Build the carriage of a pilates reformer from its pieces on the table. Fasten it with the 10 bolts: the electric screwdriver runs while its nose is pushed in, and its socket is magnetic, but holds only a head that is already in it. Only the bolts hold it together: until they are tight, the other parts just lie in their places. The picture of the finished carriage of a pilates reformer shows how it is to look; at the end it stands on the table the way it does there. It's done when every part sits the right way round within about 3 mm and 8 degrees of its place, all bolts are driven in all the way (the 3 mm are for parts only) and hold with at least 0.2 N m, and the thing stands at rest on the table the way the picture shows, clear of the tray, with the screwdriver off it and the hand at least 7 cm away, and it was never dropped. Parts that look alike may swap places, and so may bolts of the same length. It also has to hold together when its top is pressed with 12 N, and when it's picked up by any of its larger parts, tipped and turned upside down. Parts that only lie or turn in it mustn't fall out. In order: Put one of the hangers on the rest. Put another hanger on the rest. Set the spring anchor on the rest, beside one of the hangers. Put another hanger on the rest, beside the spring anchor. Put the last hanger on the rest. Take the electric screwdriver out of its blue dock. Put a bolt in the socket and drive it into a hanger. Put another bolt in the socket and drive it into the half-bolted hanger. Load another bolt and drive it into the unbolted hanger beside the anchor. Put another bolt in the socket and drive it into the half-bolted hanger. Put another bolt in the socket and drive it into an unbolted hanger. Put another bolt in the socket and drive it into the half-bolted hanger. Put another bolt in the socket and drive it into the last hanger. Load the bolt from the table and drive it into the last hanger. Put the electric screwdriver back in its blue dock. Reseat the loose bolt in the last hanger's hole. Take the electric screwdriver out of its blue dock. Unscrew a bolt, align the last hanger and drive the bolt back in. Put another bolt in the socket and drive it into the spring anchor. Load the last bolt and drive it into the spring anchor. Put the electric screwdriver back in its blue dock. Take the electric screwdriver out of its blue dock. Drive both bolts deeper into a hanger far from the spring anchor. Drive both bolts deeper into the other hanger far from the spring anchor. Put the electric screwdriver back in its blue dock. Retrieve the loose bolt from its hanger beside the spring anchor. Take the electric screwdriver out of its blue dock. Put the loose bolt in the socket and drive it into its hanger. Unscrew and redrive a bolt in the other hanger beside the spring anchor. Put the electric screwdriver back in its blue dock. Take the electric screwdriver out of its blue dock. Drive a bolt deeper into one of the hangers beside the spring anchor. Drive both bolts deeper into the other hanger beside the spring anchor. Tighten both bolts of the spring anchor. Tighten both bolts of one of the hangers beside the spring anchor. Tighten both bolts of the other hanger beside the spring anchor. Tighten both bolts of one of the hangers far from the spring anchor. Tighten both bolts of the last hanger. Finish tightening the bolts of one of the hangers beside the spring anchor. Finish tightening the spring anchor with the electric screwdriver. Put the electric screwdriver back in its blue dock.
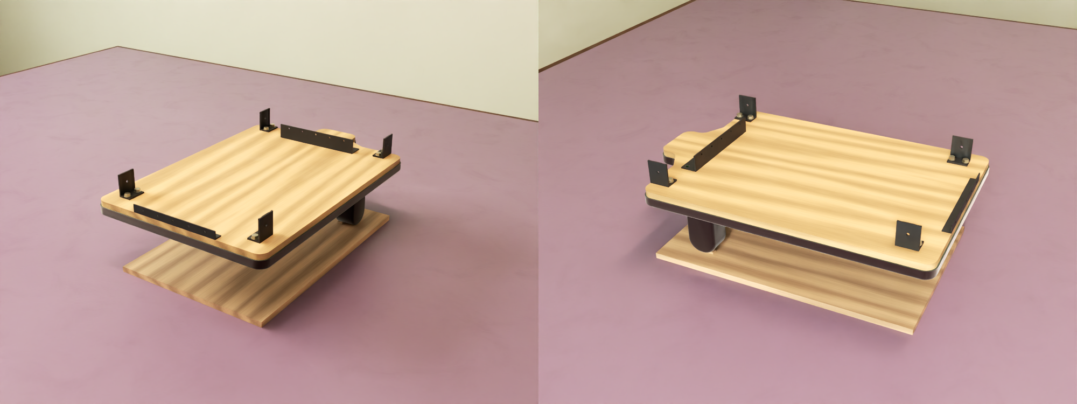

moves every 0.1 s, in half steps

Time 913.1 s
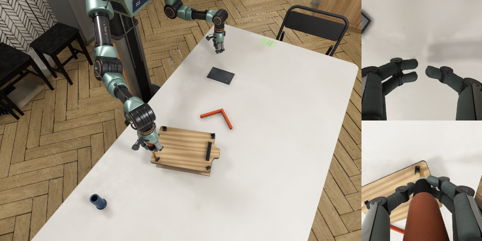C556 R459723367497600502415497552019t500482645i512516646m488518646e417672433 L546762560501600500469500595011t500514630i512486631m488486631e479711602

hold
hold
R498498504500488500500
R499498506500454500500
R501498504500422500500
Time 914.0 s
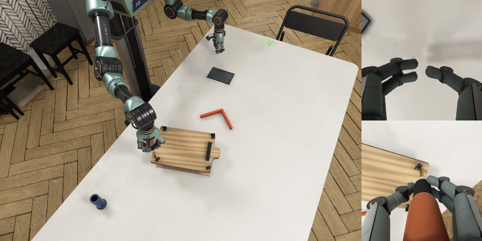C556 R460723368497600500401497485019t500482645i512516646m488518646e417673433 L546762560501600500469500595011t500514630i512486631m488486631e479711602

hold
hold
hold
R500498503500480500500
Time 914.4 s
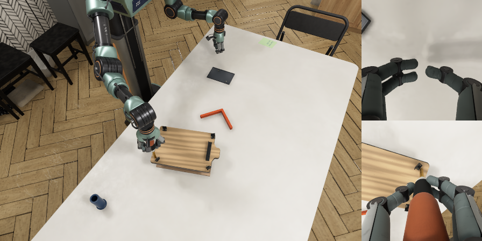C556 R460723368498600500401498484019t500482645i512516646m488518646e416673433 L546762560501600500469500595011t500514630i512486631m488486631e479711602

R500498503500442500500
R498498504498412501500
R499498506498402501500
R498498504500422500500
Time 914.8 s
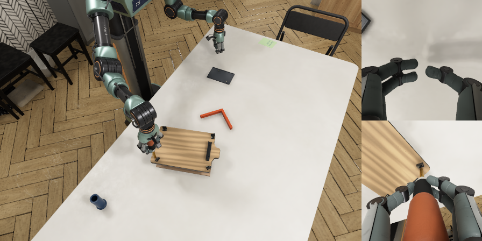C556 R460723368498600499427497432019t500482645i512516646m488518646e416674433 L546762561501600500469500595011t500514630i512486631m488486631e479711602

R497498502500460500500
hold
hold
hold
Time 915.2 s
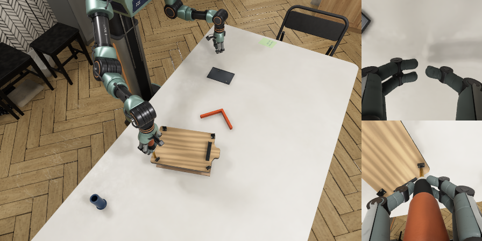C556 R460723368498600499434498425019t500481645i512516646m488518646e415674433 L546762561501600500469500595011t500514630i512486631m488486631e479711602

R500498503500498500500
R500498503500470500500
R500498503498432501500
R497496502498408501500
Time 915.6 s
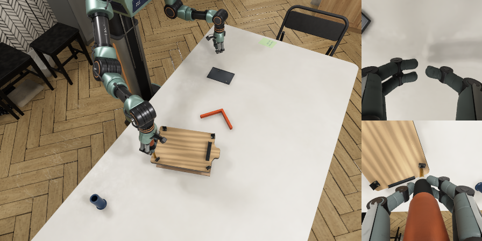C556 R460723368499600498460498409019t500481645i512516646m488518646e415674433 L546762560501600500469500595011t500514630i512486631m488486631e479711602

R497496502498404501500
R497496502500432500500
R500496503500470500500
hold
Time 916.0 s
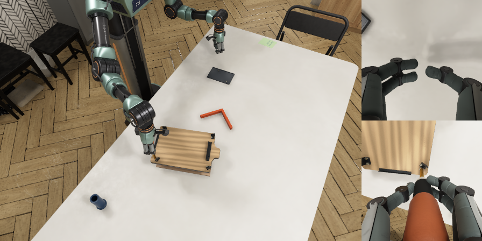C556 R459723368499600498497498400019t500482645i512516646m488518646e414674433 L546762560501600500469500595011t500514630i512486631m488486631e479711602

hold
hold
R500498503500496500500
R500498503500464500500
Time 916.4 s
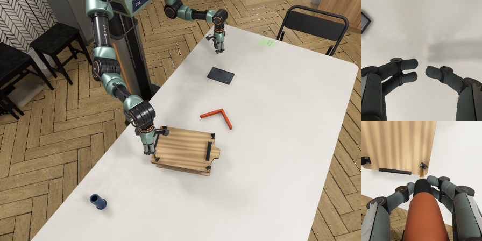C556 R460723368499600498500498400018t500482645i512516646m488518646e414674433 L546762560501600500469500595011t500514630i512486631m488486631e479711602

R498498504500428500500
R498498504499406498500
R497498502499406498500
R497498502500436500500
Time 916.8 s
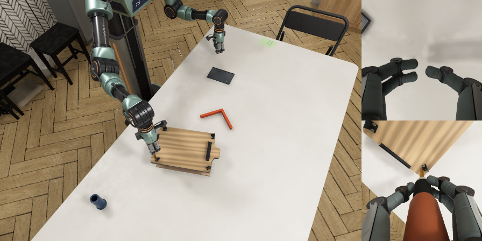C556 R459723368501600498558498419018t500482645i512516646m488518646e413674433 L546762561501600500469500595011t500514630i512486631m488486631e479711602

hold
hold
hold
hold
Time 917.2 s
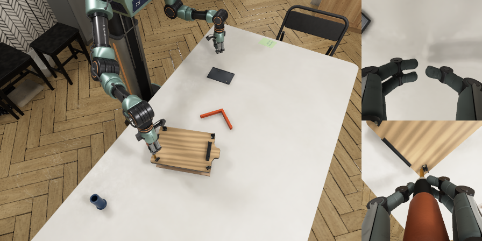C556 R459723368501600499562498422018t500482645i512516646m488518646e413674433 L546762560501600500469500595011t500514630i512486631m488486631e479711602

R500498503499492498500
R498498504499458498500
R497496502500422500500
R498498501498406501500
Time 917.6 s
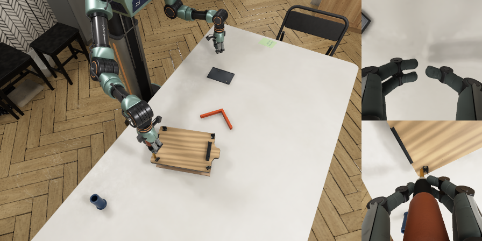C556 R459723368502600499586498449019t500482645i512516646m488518646e412674433 L546762560501600500469500595011t500514630i512486631m488486631e479711602

R498498501500410500500
R500498503500444500500
hold
hold
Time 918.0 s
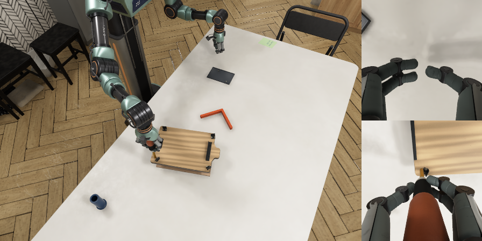C556 R459723368502600500598498480018t500482645i512516646m488518646e412674433 L546762560501600500469500595011t500514630i512486631m488486631e479711602

hold
hold
R498496501499486498500
R498496501499450498500
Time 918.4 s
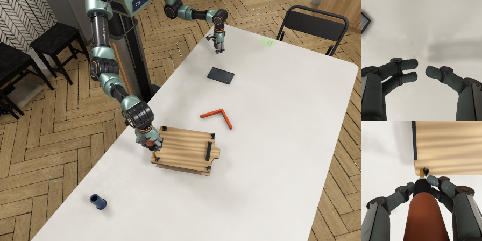C556 R459723368502600500599498488019t500481645i512516646m488518646e412674433 L546762560501600500469500595011t500514630i512486631m488486631e479711602

R498496501499418498500
R498496501499404498500
R498496501497416500500
R500496503498450501500
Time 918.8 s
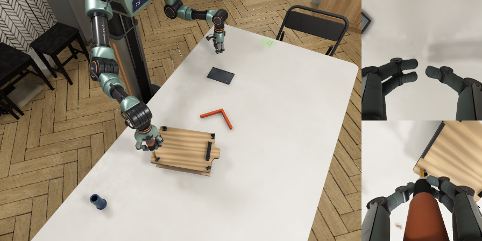C556 R459723368502600501589498546018t500482645i512516646m488518646e412673433 L546762560501600500469500595011t500514630i512486631m488486631e479711602

R500496503
R500496503500498500500
hold
hold
hold
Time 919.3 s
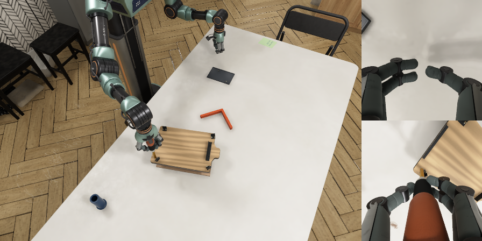C556 R459723368502600502588498548018t500482645i512516646m488518646e413673433 L546762560501600500469500595011t500514630i512486631m488486631e479711602

R498496501499476498500
R500496500499440498500
R500496500500412500500
R501496502500402500500
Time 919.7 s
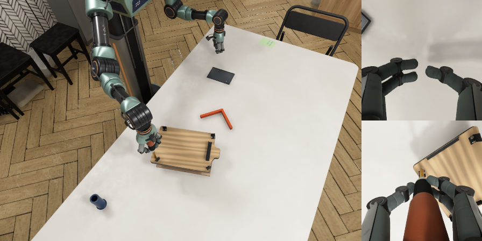C556 R459723367501600503559497581018t500482645i512516646m488518646e414673432 L546762560501600500469500595011t500514630i512486631m488486631e479711602

R500496503500424500500
R500496503499462498500
hold
hold
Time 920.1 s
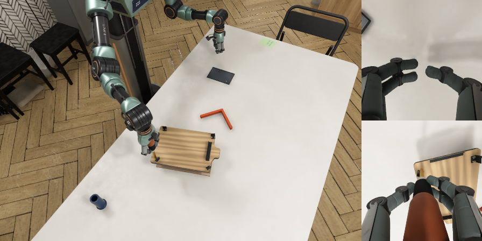C556 R459723367501600503536497593018t500482645i512516646m488518646e414673432 L546762560501600500469500595011t500514630i512486631m488486631e479711602

hold
hold
hold
hold
R500494503
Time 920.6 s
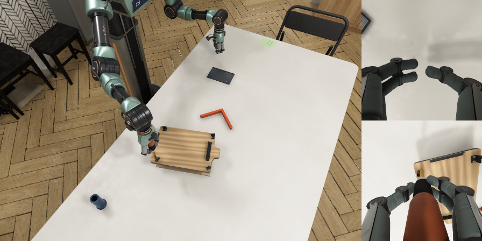C556 R459723367501600503537497593019t500482645i512516646m488518646e414673432 L546762560501600500469500595011t500514630i512486631m488486631e479711602

hold
R498492504
R498492504
R498492504
R498492504
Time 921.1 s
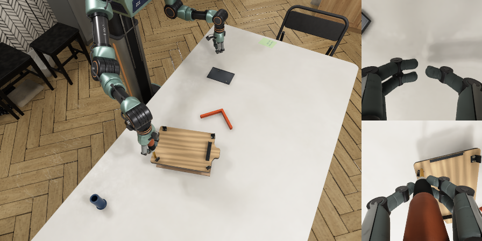C556 R459723367501600503537497593019t500482645i512516646m488518646e414673432 L546762560501600500469500595011t500514630i512486631m488486631e479711602

hold
R498492504
R500490503
R500490503
